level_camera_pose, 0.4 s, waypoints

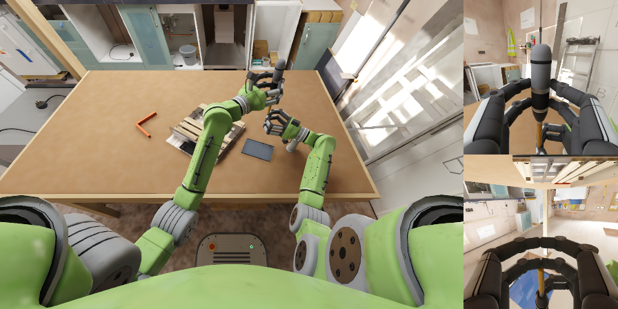R 143 495 495, -86 -9 50, -50 0 -86, 0, tips 18 -6 129, 18 5 129, -18 7 130, -18 -6 130. L 147 331 489, 75 0 67, 67 0 -75, 23, tips 18 19 146, 18 -20 146, -18 -20 146, -18 19 145. Base. Head 0 58. Camera 1440, 0 85 53, 100 0 0
R536624374414491550450500414000t500500500i500500500m500500500r500500500 L537583372575500567567500425023t500500500i500500500m500500500r500500500 B500500500 E500500

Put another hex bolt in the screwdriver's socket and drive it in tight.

Rt500506497i500491494m500489493r500511493 L537586372575500567567500425008t499470485i501545471m501544474r501459476
